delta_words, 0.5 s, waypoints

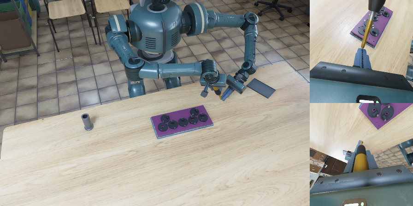R 306 807 769, 40 86 31, -89 28 35, 30. L 381 946 827, -59 66 -46, -61 0 79, 2. Base. Camera 1031, 1 77 64, 100 -1 0

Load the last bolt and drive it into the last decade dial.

R tipaway 7 cw 17 tipleft 6 close 30 L left 2 up 2 near 2 tipaway 0 close 2 B501499500
